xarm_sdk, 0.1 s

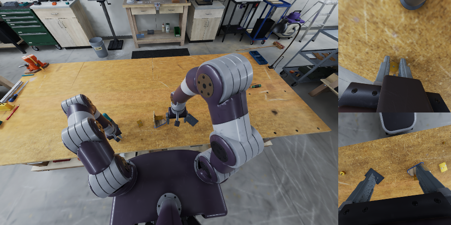R 339 -85 283, 0 0 -100, -1 100 0, 94. L 369 364 27, 0 0 -100, 47 -88 0, 24. Base. Camera 12 -5 897, 54 -6 -84, -10 -99 0
right.set_servo_cartesian([339.3, -85.0, 282.6, -179.7, 0.0, -179.6])
right.set_gripper_position(850)
left.set_servo_cartesian([368.7, 364.3, 27.3, 179.9, 0.2, 27.8])
left.set_gripper_position(216)
base.move(0.0, 0.0, 0.0)

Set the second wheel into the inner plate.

right.set_servo_cartesian([339.3, -85.1, 282.6, -179.7, 0.0, -179.6])
left.set_servo_cartesian([368.0, 365.9, 41.0, 179.9, 0.2, 27.7])
left.set_gripper_position(172)
base.move(0.1, 0.2, 0.0)
